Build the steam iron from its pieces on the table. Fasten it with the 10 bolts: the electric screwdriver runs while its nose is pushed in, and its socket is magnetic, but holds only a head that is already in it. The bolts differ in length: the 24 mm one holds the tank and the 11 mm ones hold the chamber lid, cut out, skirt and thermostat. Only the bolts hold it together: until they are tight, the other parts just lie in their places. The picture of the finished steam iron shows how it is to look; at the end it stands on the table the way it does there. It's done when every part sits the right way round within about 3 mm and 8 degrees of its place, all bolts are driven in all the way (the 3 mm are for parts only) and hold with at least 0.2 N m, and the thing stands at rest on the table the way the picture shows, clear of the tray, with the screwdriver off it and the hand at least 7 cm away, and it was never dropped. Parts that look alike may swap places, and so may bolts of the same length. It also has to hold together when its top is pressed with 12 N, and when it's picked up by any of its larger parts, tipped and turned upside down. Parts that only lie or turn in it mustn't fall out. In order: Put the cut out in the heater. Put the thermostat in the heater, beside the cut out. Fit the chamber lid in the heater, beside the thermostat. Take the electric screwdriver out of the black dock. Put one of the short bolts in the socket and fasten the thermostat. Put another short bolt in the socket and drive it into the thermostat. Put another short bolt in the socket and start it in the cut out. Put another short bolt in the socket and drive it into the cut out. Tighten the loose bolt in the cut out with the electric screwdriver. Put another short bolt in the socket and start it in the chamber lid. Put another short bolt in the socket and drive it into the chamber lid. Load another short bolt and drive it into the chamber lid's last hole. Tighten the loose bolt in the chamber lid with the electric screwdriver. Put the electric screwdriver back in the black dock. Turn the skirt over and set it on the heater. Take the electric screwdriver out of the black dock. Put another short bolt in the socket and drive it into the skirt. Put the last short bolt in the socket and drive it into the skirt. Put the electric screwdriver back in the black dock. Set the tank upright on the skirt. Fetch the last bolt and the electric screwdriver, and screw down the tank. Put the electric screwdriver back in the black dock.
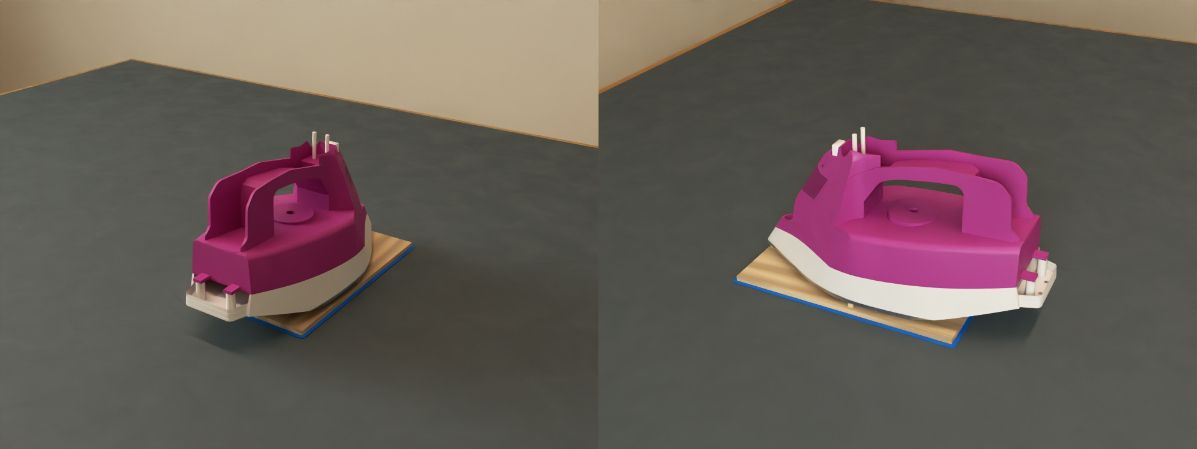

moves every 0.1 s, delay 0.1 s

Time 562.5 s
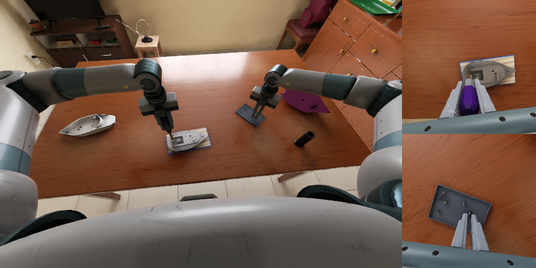C560 R578663371499600499583500444009e636571313 L465634336500600500598500522029e382567317

hold
hold
hold
hold
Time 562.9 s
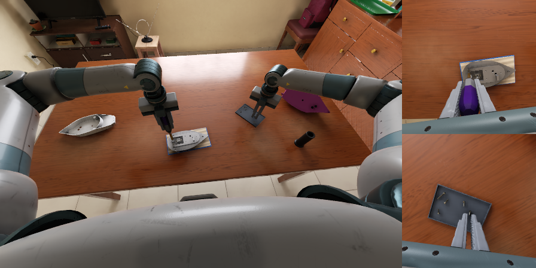C560 R578663371499600499583500444009e636571313 L465634336500600500598500522029e382567317

hold
hold
hold
hold
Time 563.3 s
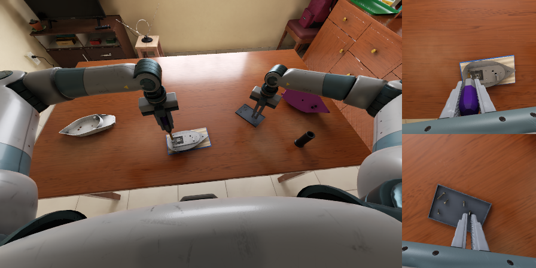C560 R578663371499600499583500444009e636571313 L465634336500600500598500522029e382567317

hold
hold
hold
L499498499500500501500
hold
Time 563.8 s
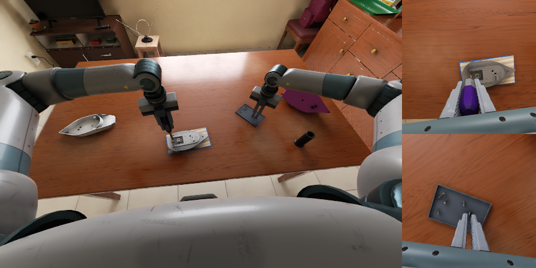C560 R578663371499600499583500444009e636571313 L465634336501600500598499522029e382567317

hold
hold
hold
hold
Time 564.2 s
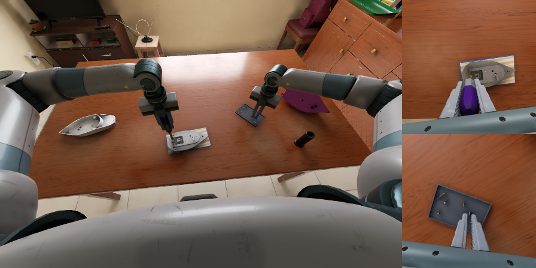C560 R578663371499600499583500444009e636571313 L465634336500600500598499522029e382567317

hold
hold
hold
hold
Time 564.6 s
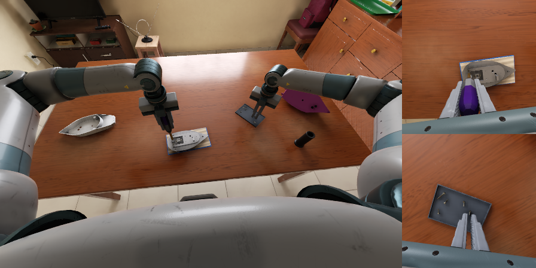C560 R578663371499600499583500444009e636571313 L465634336500600500598500522029e382567317

hold
hold
hold
hold
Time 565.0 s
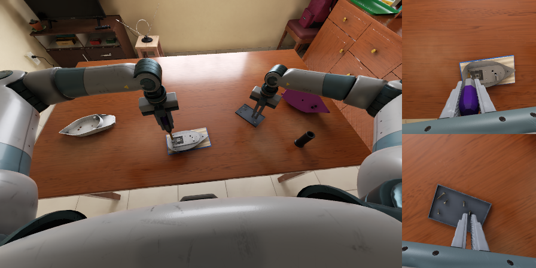C560 R578663371499600499583500444009e636571313 L465634336500600500598500522029e382567317

hold
hold
hold
hold
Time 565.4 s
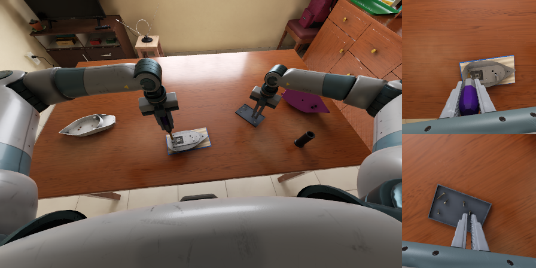C560 R578663371499600499583500444009e636571313 L465634336500600500598500522029e382567317

hold
hold
hold
L500499499
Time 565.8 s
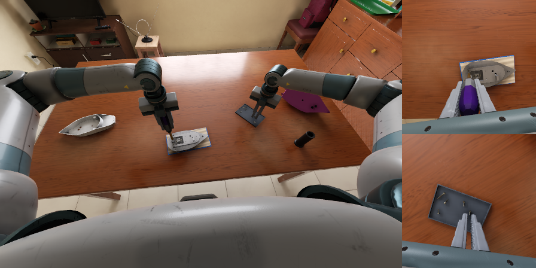C560 R578663371499600499583500444009e636571313 L465634336500600500598500522029e382567317

hold
L500500499
L499500499
hold
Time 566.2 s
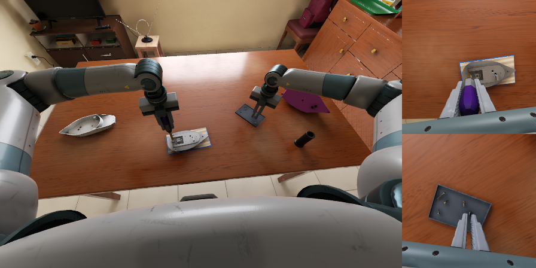C560 R578663371499600499583500444009e636571313 L465634336500600500598500522029e382567318

hold
hold
hold
hold
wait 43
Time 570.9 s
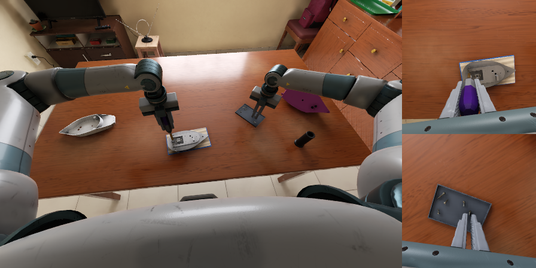C560 R578663371499600499583500444009e636571313 L465635336500600500598500522029e382567318

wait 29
L499500499
L499502499
L499504499
L499505499
L499505499
hold
hold
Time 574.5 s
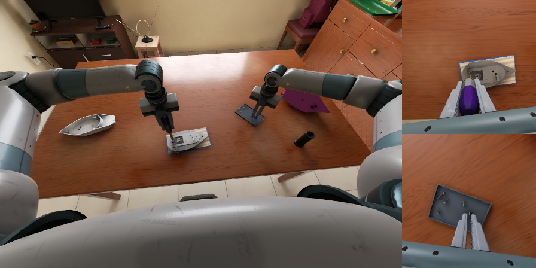C560 R578663372499600500583500444009e636571314 L465635336500600500598500522029e382568318

L498503499
hold
L499503499
L499504499
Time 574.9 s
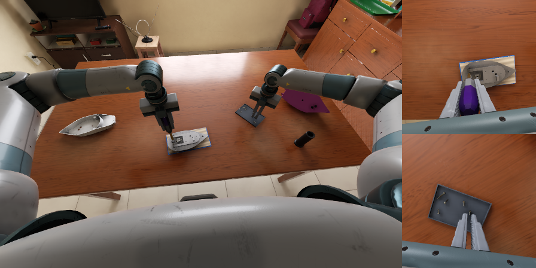C560 R578663372499600499583500444009e636572314 L465635336500600500598500522029e382568318

hold
hold
hold
L499504498
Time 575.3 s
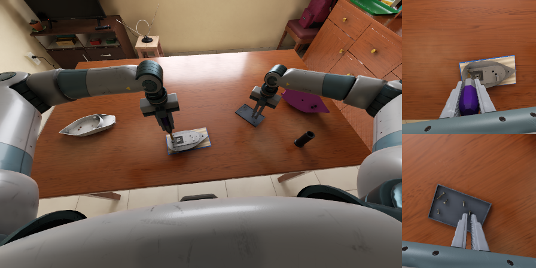C560 R578663372499600499583500444009e636572314 L465636336500600500598500522029e383568318

hold
hold
L498503499
hold
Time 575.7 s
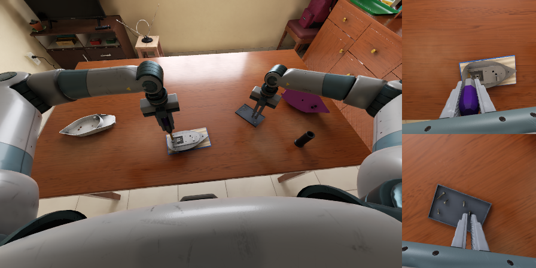C560 R578663372499600499583500444009e636572314 L465636336500600500598500522029e383568318

hold
hold
hold
L499504499
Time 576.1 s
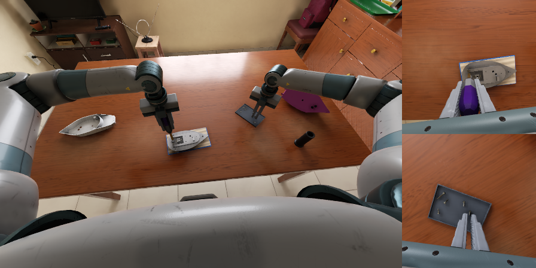C560 R578663372499600499583500444009e636572314 L465636336500600500598500522029e382568318

hold
hold
hold
hold
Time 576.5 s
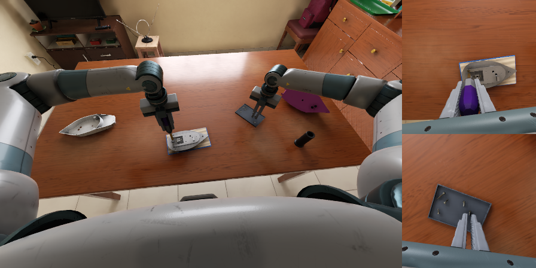C560 R578663372499600500583500444009e636571314 L465636336500600500598500522029e382568318

hold
hold
hold
L499503498
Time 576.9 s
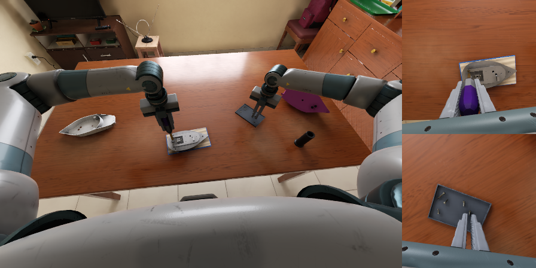C560 R578663372499600499583500444009e636571314 L465636336500600500598500522029e382568318

hold
L498504498
hold
hold
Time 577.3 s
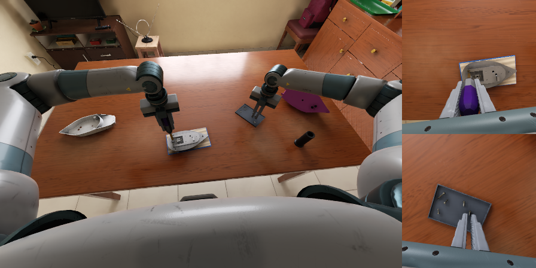C560 R578663372499600499583500444009e636571314 L465636336500600500598500522029e383568318

hold
hold
hold
hold
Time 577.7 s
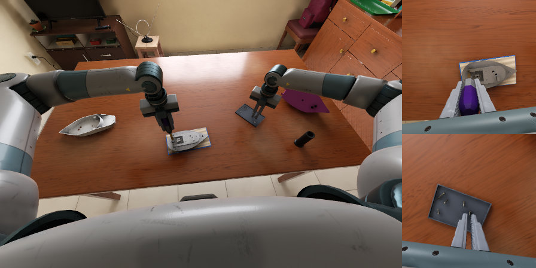C560 R578663372499600499583500444009e636571314 L465637336500600500598500522029e382569317

hold
L499503499500500500490
L499503499500500500490
L499503499500500500490
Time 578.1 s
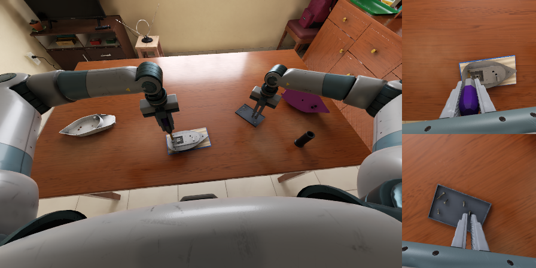C560 R578663372499600499583500444009e636571314 L465637336500600500598500522029e382569317

L499503498500500500490
hold
hold
hold
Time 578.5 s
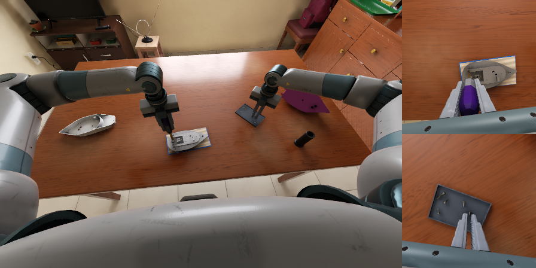C560 R578663372499600499583500444009e636571314 L465637336500600500597499523029e382569317

hold
hold
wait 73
R500502499
R500505499500500499500
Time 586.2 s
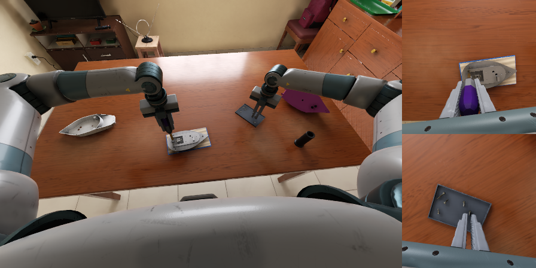C560 R578663372499600499583500444009e636571314 L465637336501600501597499522029e382569317

R500508499
R499508499
R499507499
R499505499
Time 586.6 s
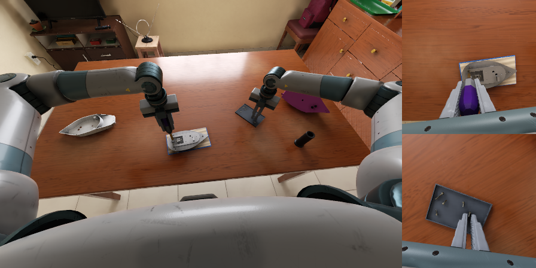C560 R578666372500600499583499444009e635573314 L465637336501600501597499522029e382569317

hold
hold
hold
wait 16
R500500499499500500497
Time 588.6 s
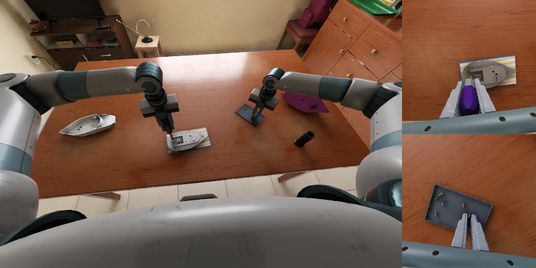C560 R578667372500600500583500444009e635573314 L465637336501600501597499522029e382569317

hold
R500500499500500500497
hold
hold
